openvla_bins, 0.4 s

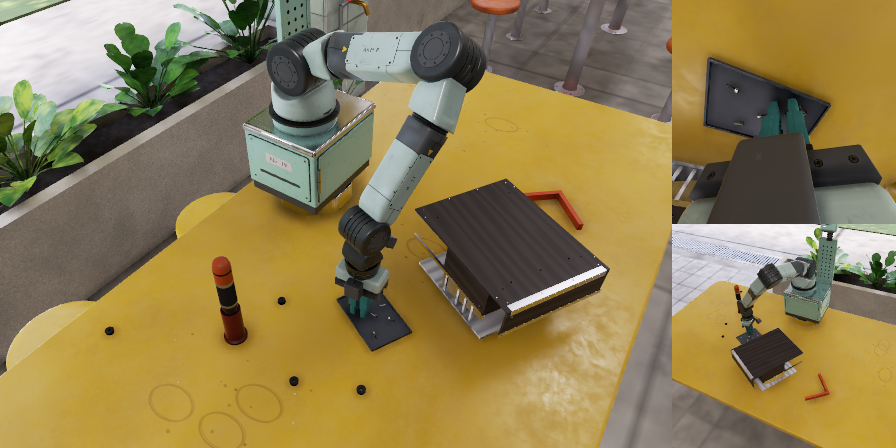R 51 175 1122, 0 73 68, -88 -33 35, 12. Camera 911, 0 -73 -68

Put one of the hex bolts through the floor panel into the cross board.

128 129 129 128 129 129 32
